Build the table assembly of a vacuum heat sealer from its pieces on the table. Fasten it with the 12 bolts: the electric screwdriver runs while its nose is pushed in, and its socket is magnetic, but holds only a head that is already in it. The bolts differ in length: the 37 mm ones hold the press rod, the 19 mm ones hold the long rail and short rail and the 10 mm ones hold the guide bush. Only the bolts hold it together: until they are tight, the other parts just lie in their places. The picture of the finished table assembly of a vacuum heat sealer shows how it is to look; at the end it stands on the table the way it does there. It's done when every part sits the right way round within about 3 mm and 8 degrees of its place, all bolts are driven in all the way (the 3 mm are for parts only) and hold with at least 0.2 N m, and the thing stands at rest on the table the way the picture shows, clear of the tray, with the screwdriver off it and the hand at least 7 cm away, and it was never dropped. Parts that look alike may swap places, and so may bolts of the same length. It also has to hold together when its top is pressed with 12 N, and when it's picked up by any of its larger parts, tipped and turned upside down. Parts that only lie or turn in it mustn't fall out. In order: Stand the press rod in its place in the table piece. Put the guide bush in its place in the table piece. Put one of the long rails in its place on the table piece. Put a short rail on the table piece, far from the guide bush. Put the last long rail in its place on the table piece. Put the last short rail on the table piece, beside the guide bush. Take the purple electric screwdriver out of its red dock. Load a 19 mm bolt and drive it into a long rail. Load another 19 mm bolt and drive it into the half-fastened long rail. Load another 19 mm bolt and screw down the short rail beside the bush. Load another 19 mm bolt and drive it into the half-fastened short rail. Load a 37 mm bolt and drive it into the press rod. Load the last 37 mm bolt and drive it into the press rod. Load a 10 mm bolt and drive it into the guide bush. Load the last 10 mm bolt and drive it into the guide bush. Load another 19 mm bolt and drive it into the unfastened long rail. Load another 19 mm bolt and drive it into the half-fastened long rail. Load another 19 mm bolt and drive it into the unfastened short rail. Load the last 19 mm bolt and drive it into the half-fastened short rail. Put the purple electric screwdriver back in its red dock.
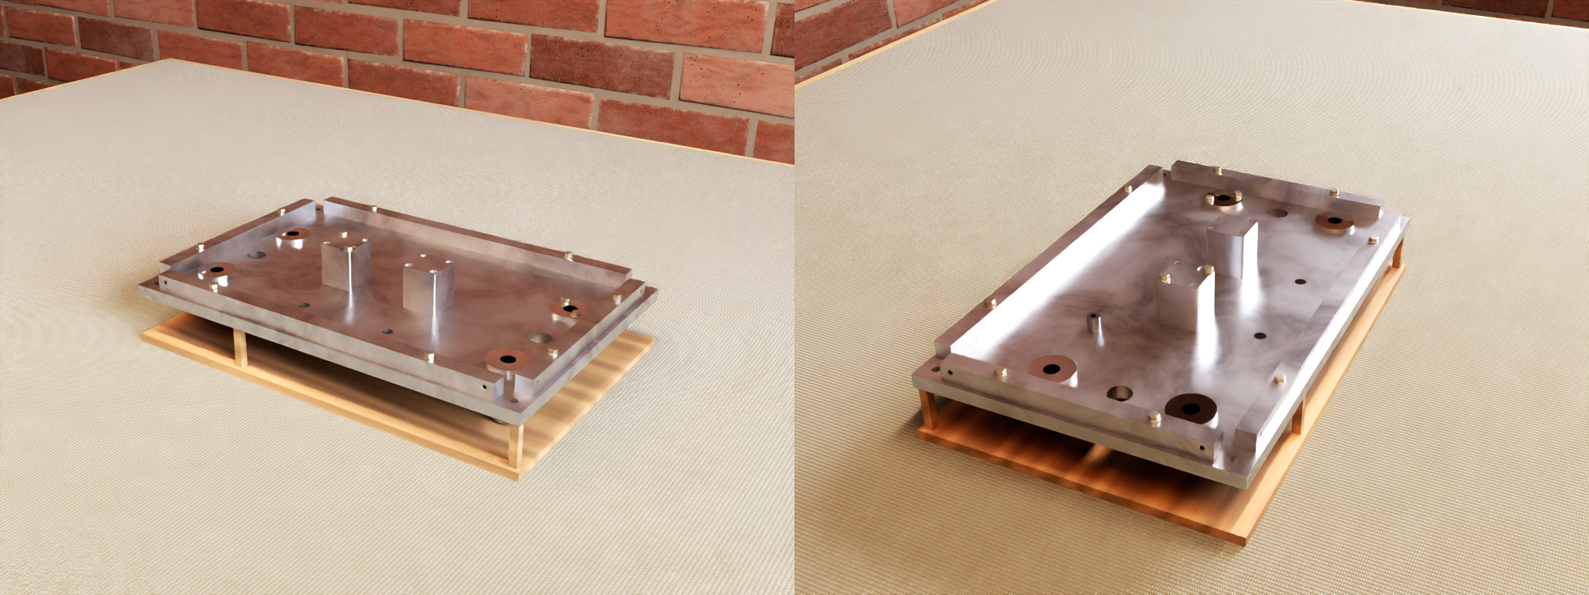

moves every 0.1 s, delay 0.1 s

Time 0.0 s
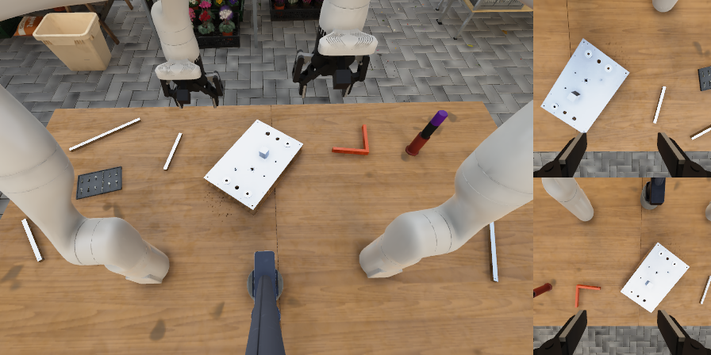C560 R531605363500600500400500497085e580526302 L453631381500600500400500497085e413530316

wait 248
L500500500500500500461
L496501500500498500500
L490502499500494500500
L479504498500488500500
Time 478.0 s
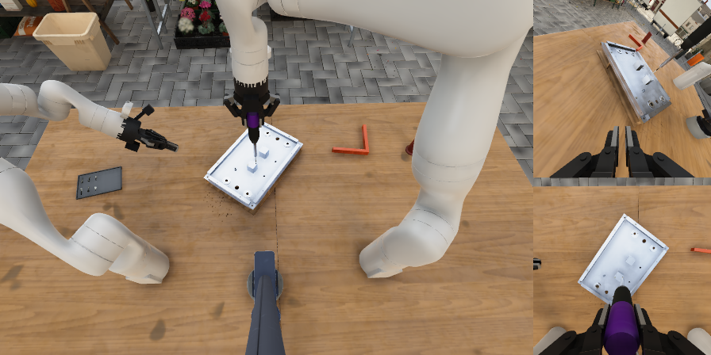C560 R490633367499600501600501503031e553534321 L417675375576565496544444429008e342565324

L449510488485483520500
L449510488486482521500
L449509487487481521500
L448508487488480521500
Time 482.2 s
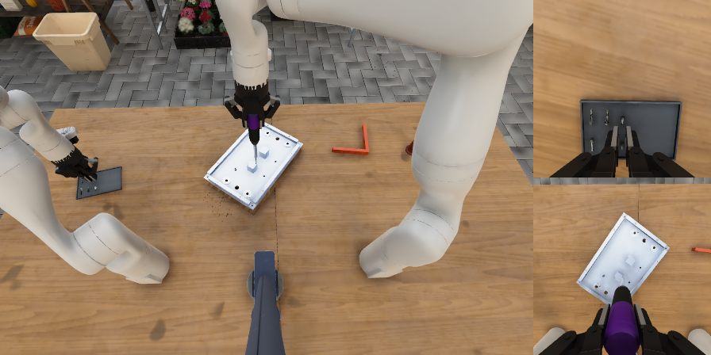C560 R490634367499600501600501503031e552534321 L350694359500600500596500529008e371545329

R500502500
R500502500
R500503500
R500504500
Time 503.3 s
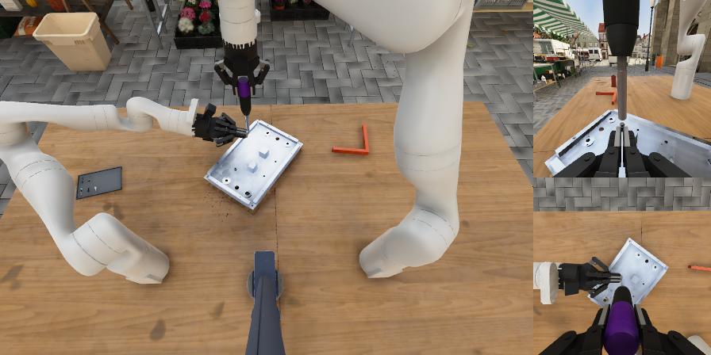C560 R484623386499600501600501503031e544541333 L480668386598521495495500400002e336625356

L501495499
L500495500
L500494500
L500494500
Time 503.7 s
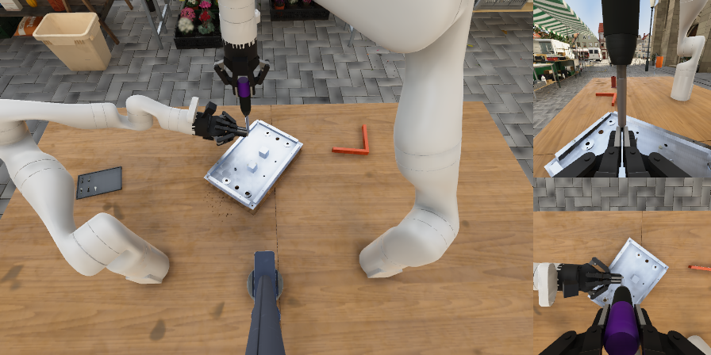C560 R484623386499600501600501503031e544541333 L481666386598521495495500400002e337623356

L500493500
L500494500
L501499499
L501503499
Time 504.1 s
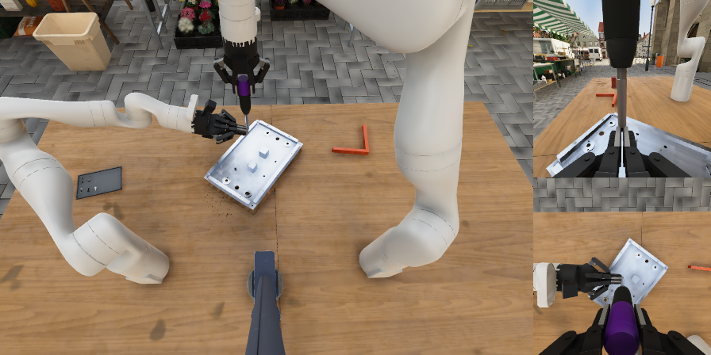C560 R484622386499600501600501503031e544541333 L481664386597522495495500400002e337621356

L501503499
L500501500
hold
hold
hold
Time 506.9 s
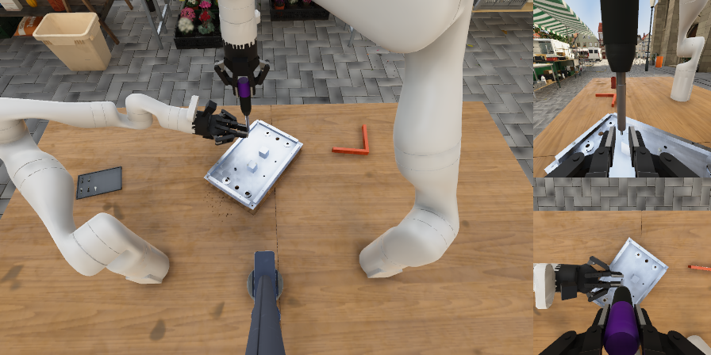C560 R484624386500600500600500503031e544541334 L481665386598521495495500400015e337622356

hold
L499501500
L498501501
L493500501
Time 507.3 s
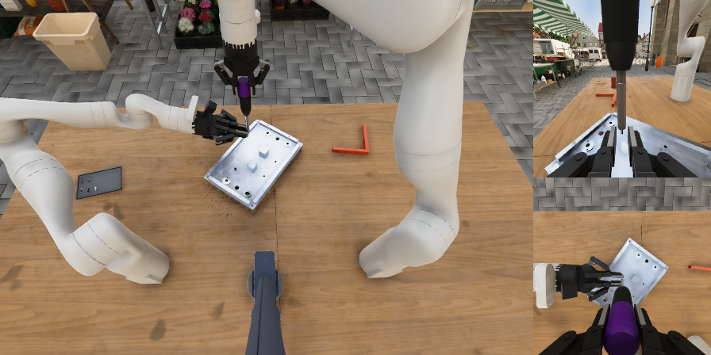C560 R484623386499600501600501503031e544541333 L481665386598521495495500400015e337623356

L486498501
L476498499499500501500
R501499500 L466499498496499504500
R503503504 L458502495491497508494
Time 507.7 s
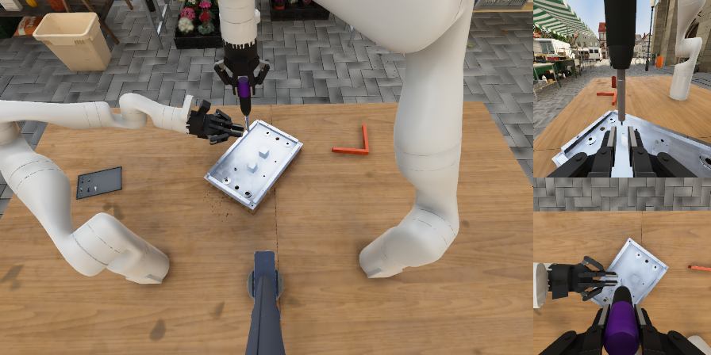C560 R484623386499600501600501503031e544541333 L473665386597522495495498400015e332618349

R507508510 L453503491486496511500
R512515518 L452506486482494514500
R517521526 L450508485480492517500
R521526530 L450509485480491518500
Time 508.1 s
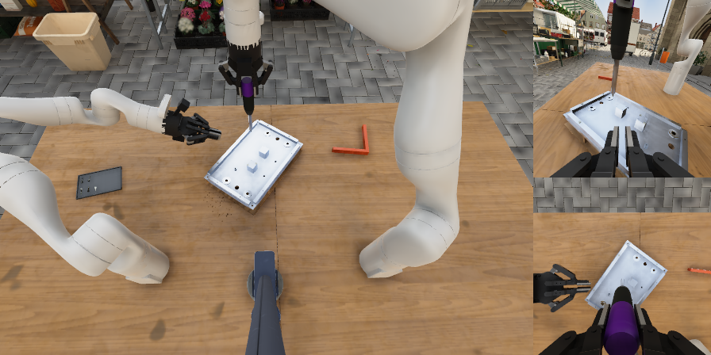C560 R488628391499600501600501503031e545542337 L454667381592538496505477403008e330594336

R522529530 L449509486480490519500
R518528524 L450510485481488519500
R514526517 L450511485482487519500
R508521510501500500500 L451512483482486518500
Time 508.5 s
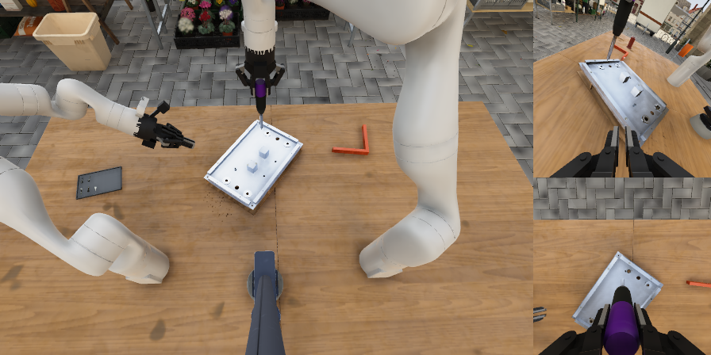C560 R496640402499600500600501503031e547546344 L432671375580560497530455416008e339570325

R503515504 L451511483483485518500
R500508500 L450511483484483519500
R499505499 L449510484485482519500
L448510484487482519500
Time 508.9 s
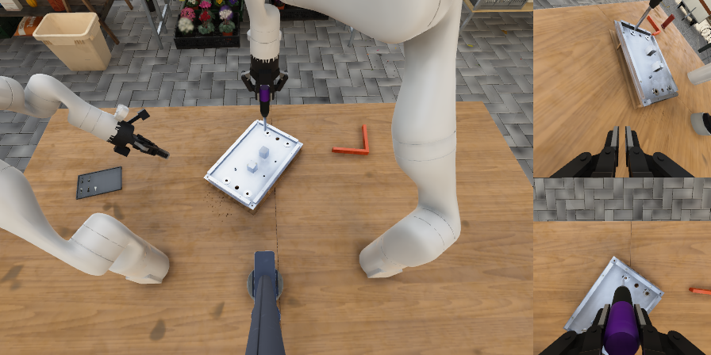C560 R497646404499600501600501503031e546546345 L411675367563577497560449439008e352553318

L448511484488481519500
L448511484489480518500
L448510485490479518500
L449510485492479518500
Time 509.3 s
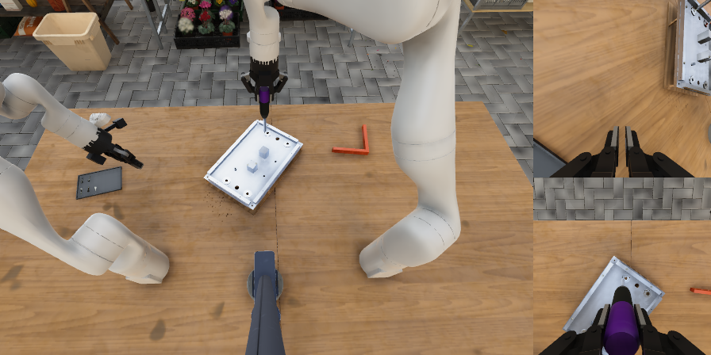C560 R497647404499600501600501503031e546546345 L389679360543590498586459468008e363544315

L450510486493478519500
L450510486494477519500
L450509486496478518500
L454511486497480517500
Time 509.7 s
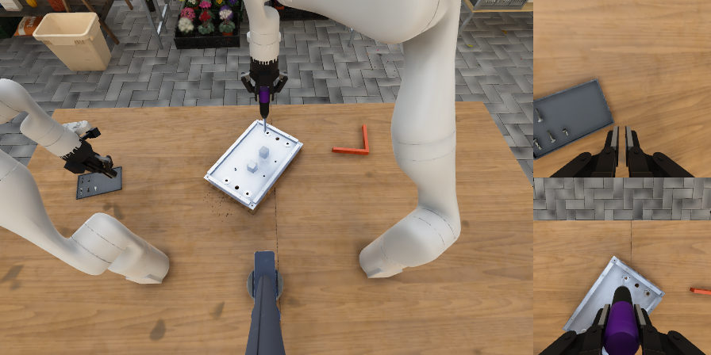C560 R497647404499600501600501503031e546546345 L368683354519598499598481502008e372539315

L461514488499482515500
L472517491500487511500
L482518495500492507500
L493516499499497504500
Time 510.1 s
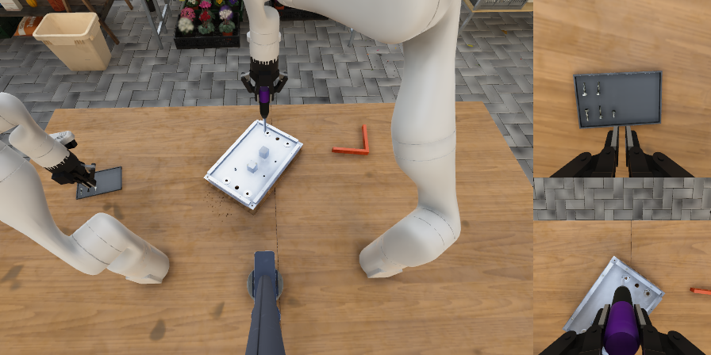C560 R497647404499600501600501503031e546546345 L353689349502600500597498526008e373541320

L498512500
L500507500
hold
hold
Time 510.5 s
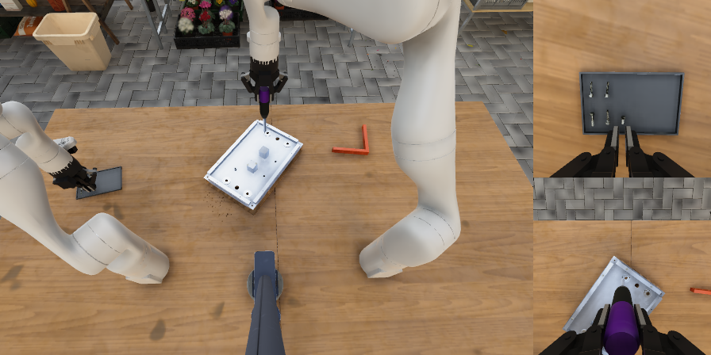C560 R497647404499600501600501503031e546546345 L352694349500600499596500527008e372542323

hold
hold
hold
hold
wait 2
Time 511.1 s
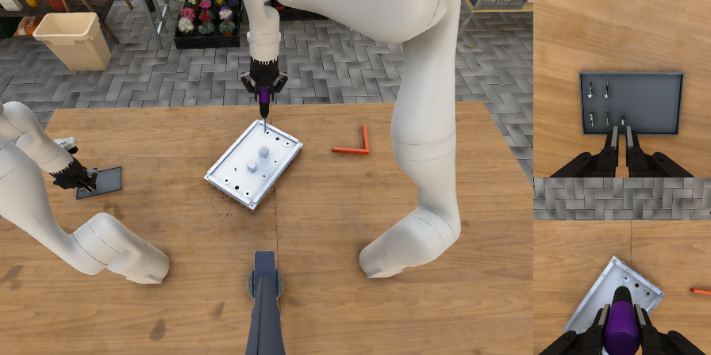C560 R497647404499600501600501503031e546546345 L352694349500600499596501527008e372542323

hold
hold
hold
hold
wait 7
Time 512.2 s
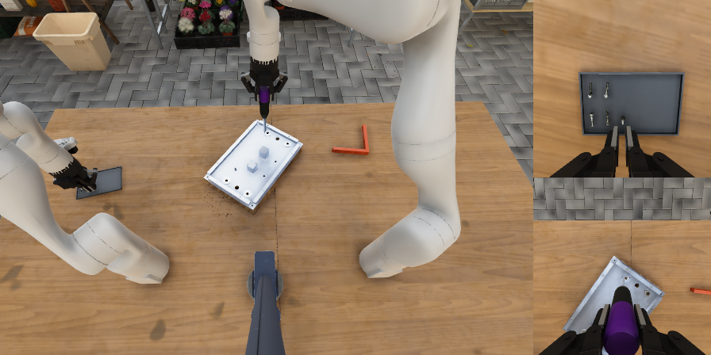C560 R497647404499600501600501503031e546546345 L352694349500600499596501527008e372542323

hold
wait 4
R500500500
R500501500
R500502500
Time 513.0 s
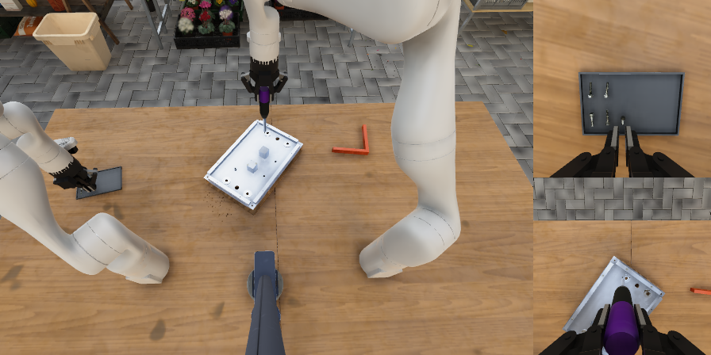C560 R497647404499600501600501503031e546546345 L352694349500600499596501527008e372542323

R500503500
hold
R500502499
R500502499
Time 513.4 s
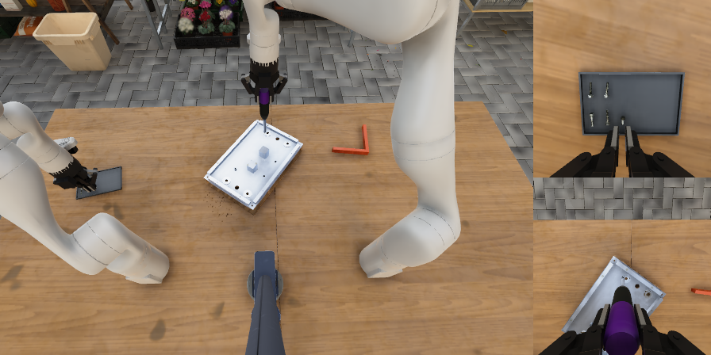C560 R497648404499600501600501503031e546547345 L352694349500600499596501527008e372542323

R500502499
R500501500
hold
R500501500
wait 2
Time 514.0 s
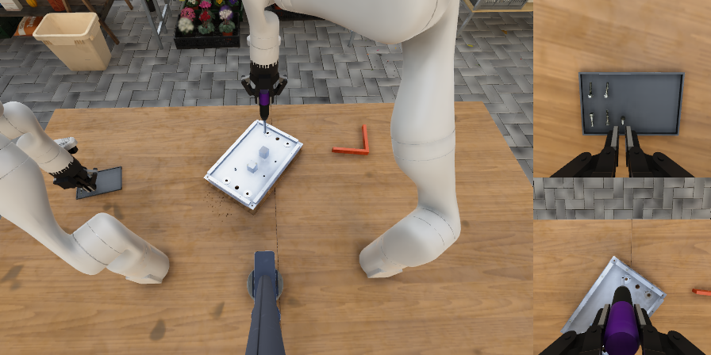C560 R497649404499600501600501503031e546547345 L352694349500600499596501527008e372542323

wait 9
R500500501
R500500502
R500500503
R500500503
hold
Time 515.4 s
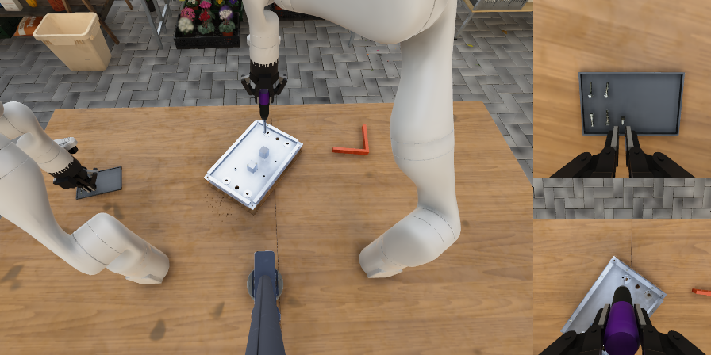C560 R497649404499600500600501503031e546548346 L352694349500600499596501527008e372542323

R500501501
R500501499
R500500498
R500501497
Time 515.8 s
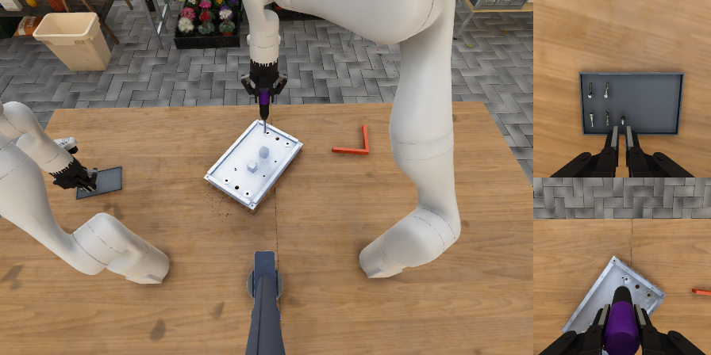C560 R497649404499600500600501503031e546547346 L352694349500600499596501527008e372542323

R500501496
R500500496
hold
R500500499
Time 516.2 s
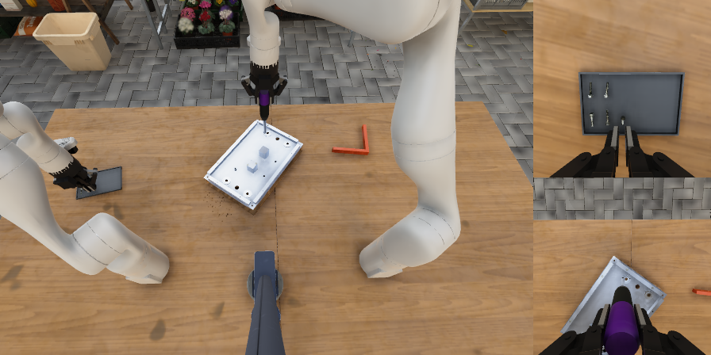C560 R497649403499600502600501503031e546546344 L352694349500600499596501527008e372542323

R500500502
R500500504
R500500504
R499500503
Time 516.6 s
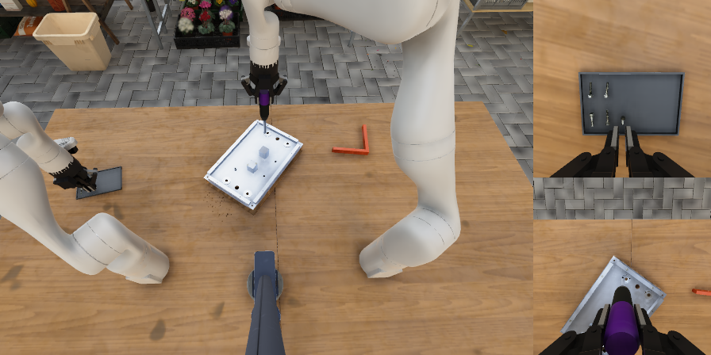C560 R497649404499600501600501503031e546547346 L352694349500600499596501527008e372542323

hold
hold
R500500499
hold
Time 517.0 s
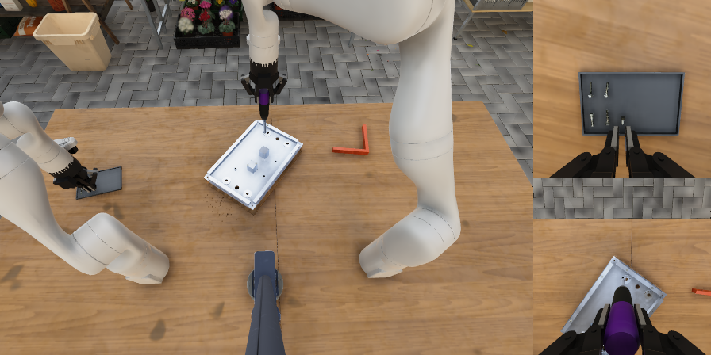C560 R497649404500600500600500503031e546547346 L352694349500600499596501527008e372542323

R500500499
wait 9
R500502500
R500505500
R500508500
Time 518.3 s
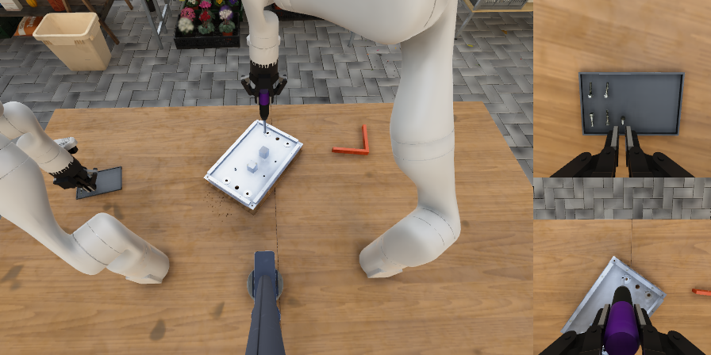C560 R497649404500600501600500503031e546547345 L352694349500600499596501527008e372542323

R500509500
hold
R500507500
R500507500
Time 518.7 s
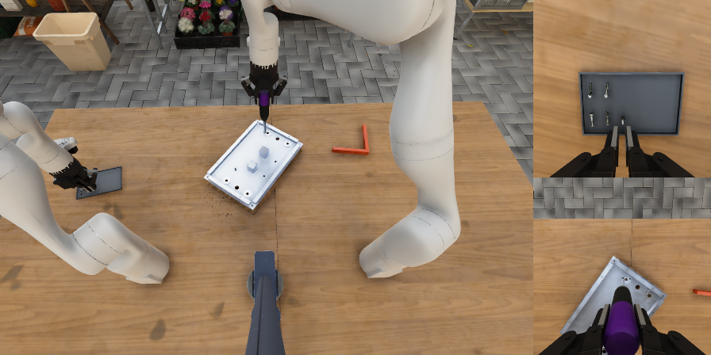C560 R497650404500600501600500503031e546547346 L352694349500600499596501527008e372542323

hold
hold
hold
hold
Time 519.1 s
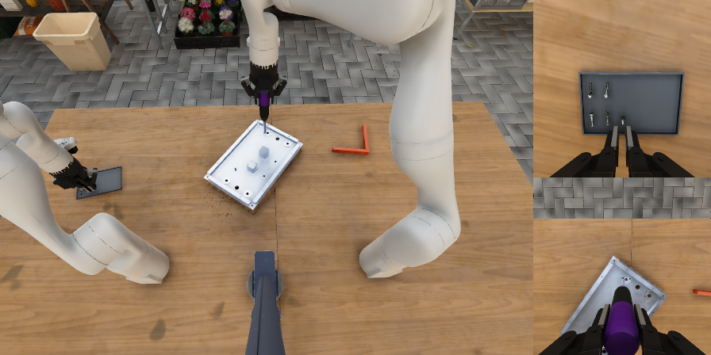C560 R497650404500600501600500503031e545547346 L352694349500600499596501527008e372542323

hold
hold
hold
hold
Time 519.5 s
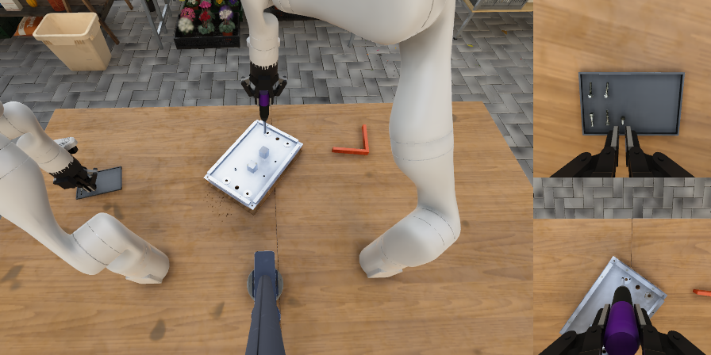C560 R497650404500600501600500503031e545547346 L352694349500600499596501527008e372542323

R500507500
hold
hold
R500507500
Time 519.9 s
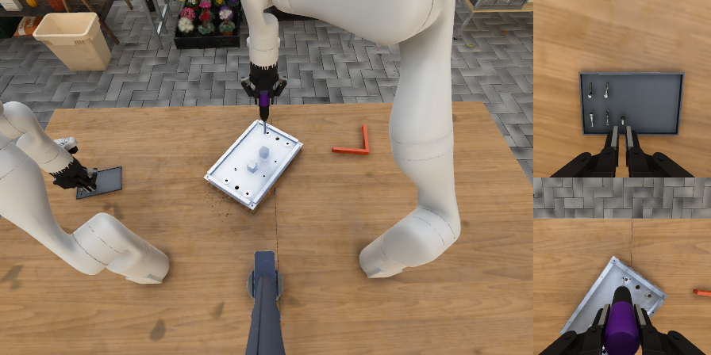C560 R497651404500600501600500503031e545547346 L352694349500600499596501527008e372542323

R500508500
hold
hold
hold
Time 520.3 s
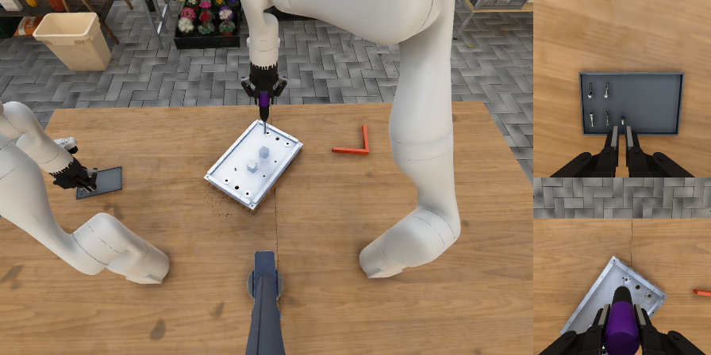C560 R497651404500600501600500503031e545547346 L352694349500600499596501527008e372542323

hold
hold
hold
hold
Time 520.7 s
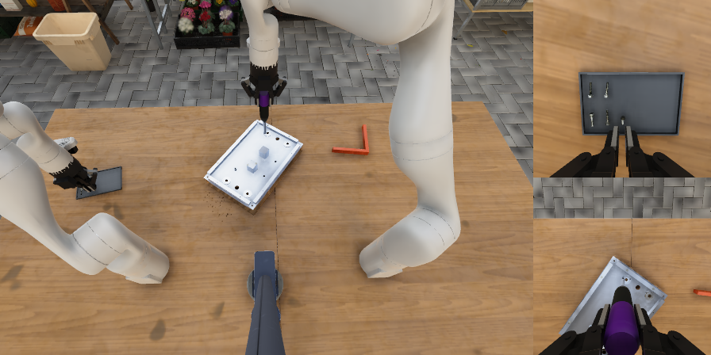C560 R497651404500600501600500503031e545547346 L352694349500600499596501527008e372542323

hold
hold
hold
hold
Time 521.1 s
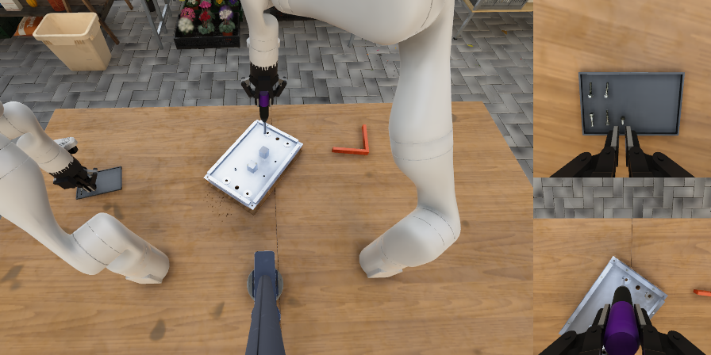C560 R497651404500600501600500503031e545548346 L352694349500600499596501527008e372542323

hold
R500507500
hold
hold
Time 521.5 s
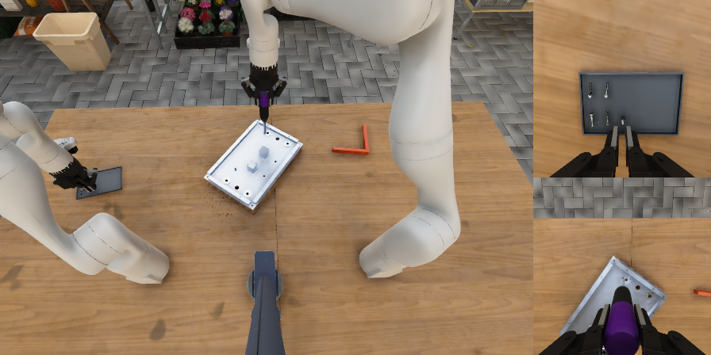C560 R497651404500600501600500503031e545548346 L352694349500600499596501527008e372542323

hold
hold
R500507499
hold
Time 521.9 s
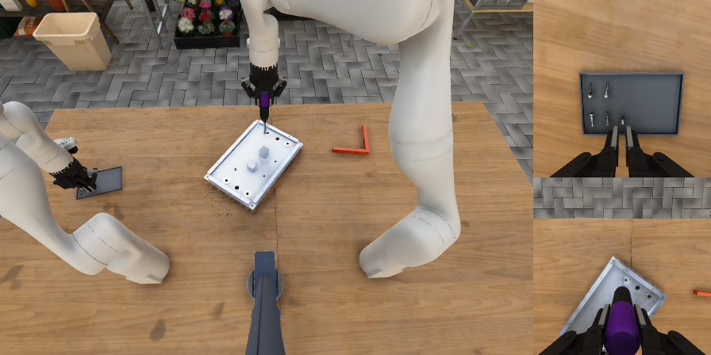C560 R497651404500600501600500503031e545547346 L352694349500600499596501527008e372542323

hold
hold
R500508499
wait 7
L500502500
L500505500
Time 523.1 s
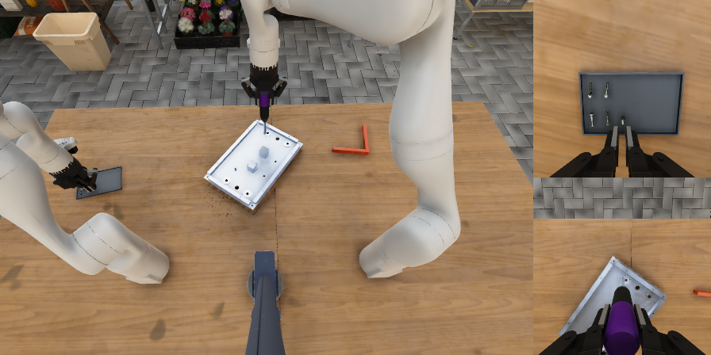C560 R497651404500600501600500503031e545547346 L352694349499600500596501527008e372542323

L501508500
L501508501
L501508500
L500507500
